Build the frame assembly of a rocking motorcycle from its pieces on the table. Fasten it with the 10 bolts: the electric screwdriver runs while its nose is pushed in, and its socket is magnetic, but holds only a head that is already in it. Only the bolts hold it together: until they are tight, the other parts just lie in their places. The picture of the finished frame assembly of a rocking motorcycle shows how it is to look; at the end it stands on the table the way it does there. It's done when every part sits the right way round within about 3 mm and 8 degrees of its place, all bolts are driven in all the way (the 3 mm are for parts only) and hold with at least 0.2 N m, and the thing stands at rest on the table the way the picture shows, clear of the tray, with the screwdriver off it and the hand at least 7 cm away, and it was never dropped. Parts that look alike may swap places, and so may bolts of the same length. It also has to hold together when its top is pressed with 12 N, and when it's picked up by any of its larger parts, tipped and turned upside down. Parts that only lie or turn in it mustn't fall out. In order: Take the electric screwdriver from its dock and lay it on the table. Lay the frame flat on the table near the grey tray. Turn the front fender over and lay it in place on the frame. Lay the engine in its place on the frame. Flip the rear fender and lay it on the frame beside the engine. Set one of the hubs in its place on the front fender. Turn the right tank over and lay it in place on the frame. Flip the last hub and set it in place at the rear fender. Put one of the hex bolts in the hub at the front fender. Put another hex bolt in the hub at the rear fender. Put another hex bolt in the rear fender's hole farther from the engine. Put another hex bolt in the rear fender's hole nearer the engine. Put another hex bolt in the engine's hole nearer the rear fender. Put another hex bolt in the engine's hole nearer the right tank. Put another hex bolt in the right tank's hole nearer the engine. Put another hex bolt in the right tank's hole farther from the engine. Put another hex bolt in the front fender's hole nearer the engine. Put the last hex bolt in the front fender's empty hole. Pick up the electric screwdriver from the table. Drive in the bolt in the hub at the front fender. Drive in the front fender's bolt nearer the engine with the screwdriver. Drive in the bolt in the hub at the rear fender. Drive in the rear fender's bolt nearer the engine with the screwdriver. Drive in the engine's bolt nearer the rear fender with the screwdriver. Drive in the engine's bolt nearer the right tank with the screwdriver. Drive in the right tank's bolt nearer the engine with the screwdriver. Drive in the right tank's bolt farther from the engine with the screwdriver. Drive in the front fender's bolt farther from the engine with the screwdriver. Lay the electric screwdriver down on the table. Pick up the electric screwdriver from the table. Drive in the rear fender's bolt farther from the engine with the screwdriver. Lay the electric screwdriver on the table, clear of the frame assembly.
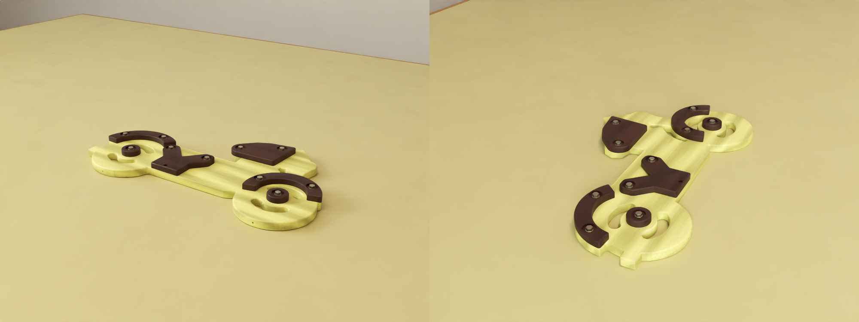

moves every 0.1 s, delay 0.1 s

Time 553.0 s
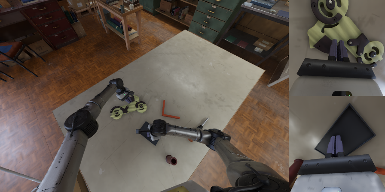C562 R510683271477597492474502597002e601647258 L472677331538587468436499423006e434609272 E484562

hold
hold
hold
R500498499
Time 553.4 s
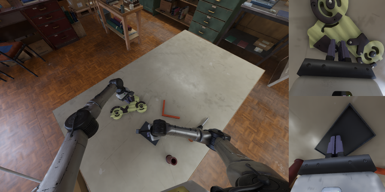C562 R510683271477597492474502597002e601647258 L472677331538587468436499423012e434609272 E484562

R500492499
R499484501501497501500
R497478504504492501500
R495479508508483501500
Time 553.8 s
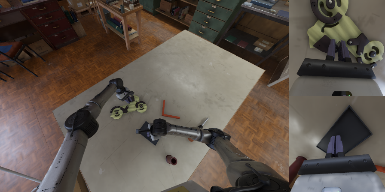C562 R509678272477597492471501596002e601647259 L472677331538587468436499423013e434609272 E484562

R492484511511475502500
R492488513513470502500e496485527 L501499499
R491489514515469501500 L501496499
R491489514515469500500 L500491500
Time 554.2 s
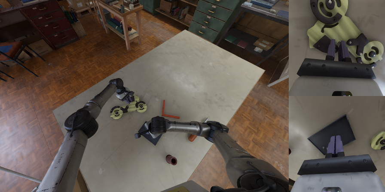C562 R506671276476597500438485577002e599642268 L472677331538587468436499423013e434609272 E484562

R490489514515468499500 L500485500
R490488514515468498500 L501479496498500499500
R490488515516469497500e491481525 L504475491496501496500
R491488515516469497500 L508473485494502493500
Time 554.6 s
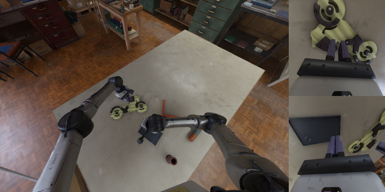C562 R500666282475596513408473530002e594634281 L473669329539585465436498423013e427606271 E484562

R491488514515469497500 L512474479491502490500
R491488513515469496500 L514475475490503489500e484501494
R491488513516469496500 L514475473489503488500
R490488514516469495500 L513474473489503488500
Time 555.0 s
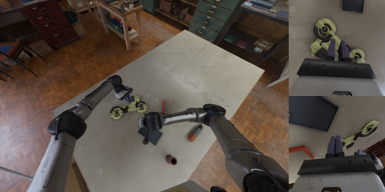C562 R496660288472593523405477479002e591626290 L478657319550573453433498426013e420606269 E484562

R490488514516470494500e491477520 L513474473489502488500
R491489513516472493500 L513476474490502488500
R492490512515474493500 L512477476491502489500
R494492510511480494500 L512481477492502491500e492505494
